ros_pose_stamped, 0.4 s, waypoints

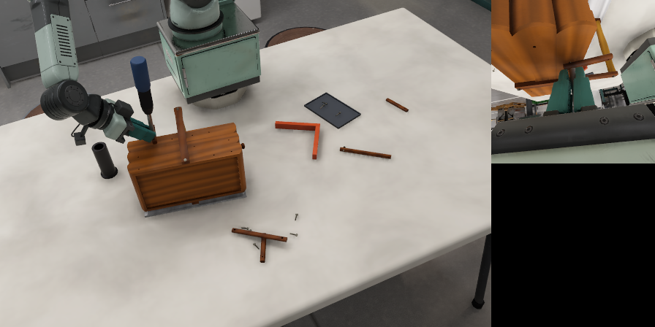R 333 -278 187, -9 65 -75, -100 -7 6, 10. Camera 1240 -337 920, -67 22 -70, 39 92 -8
pose: {position: {x: 0.3332, y: -0.2783, z: 0.1874}, orientation: {x: -0.677, y: 0.646, z: 0.276, w: 0.217}}
gripper: {position: 0.0097}

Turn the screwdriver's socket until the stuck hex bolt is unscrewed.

pose: {position: {x: 0.3364, y: -0.2750, z: 0.1874}, orientation: {x: -0.765, y: 0.539, z: 0.307, w: 0.174}}
gripper: {position: 0.0003}
